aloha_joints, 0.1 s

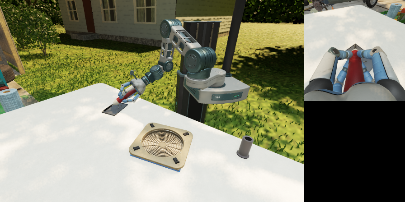R joints 56 102 54 125 -60 -8 52, -28 -520 80, 19 -85 -50, -75 20 -63, 26, tips 0 -20 156, 24 0 156, 0 25 156, -23 0 157. Torso joints 584. Base. Camera 879 -498 523, -87 15 -47, 17 98 0
[0.972, 1.785, 0.949, 2.175, -1.044, -0.138, 0.909, 0.16, 0.000, -0.020, 0.156, 0.024, 0.000, 0.156, 0.000, 0.025, 0.156, -0.023, 0.000, 0.157, 0.584, 0.000, 0.000, 0.000]

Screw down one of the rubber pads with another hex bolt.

[0.970, 1.786, 0.952, 2.175, -1.048, -0.139, 0.904, 0.07, 0.001, 0.001, 0.144, -0.013, -0.002, 0.131, 0.004, -0.010, 0.133, 0.017, -0.002, 0.127, 0.584, 0.000, 0.000, 0.000]
